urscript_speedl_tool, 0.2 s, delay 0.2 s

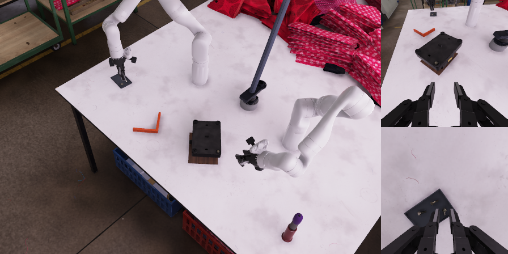R -334 1500 1572, 11 99 -6, 9 -7 -99, 19. L 280 1373 950, -44 67 60, 81 0 59, 37. Camera 1573, 3 78 63, 100 -3 0

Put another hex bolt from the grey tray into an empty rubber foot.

speedl(in_tool([-0.028, -0.003, 0.063, 0.00, 0.00, -0.04]), a=5) # right
rq_move(198) # right
speedl(in_tool([0.000, 0.000, 0.000, 0.00, 0.00, 0.00]), a=5) # left
rq_move(144) # left
